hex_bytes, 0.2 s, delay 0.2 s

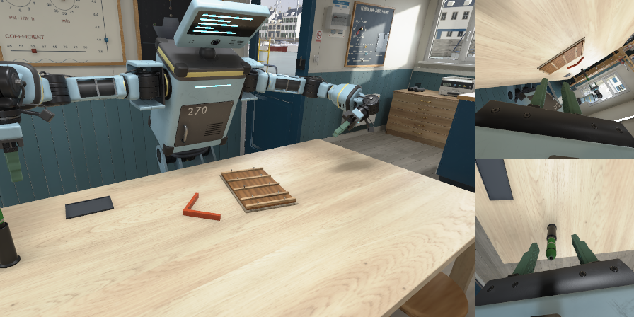R -526 305 643, -3 100 -4, 65 -1 -76, 64. L 454 361 1256, -76 56 -32, -11 -60 -79, 28. Base. Camera 1321, 1 37 93, 100 -3 0

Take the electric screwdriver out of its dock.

6EB7AA80881683587E69F800800800800800800BEB800800800
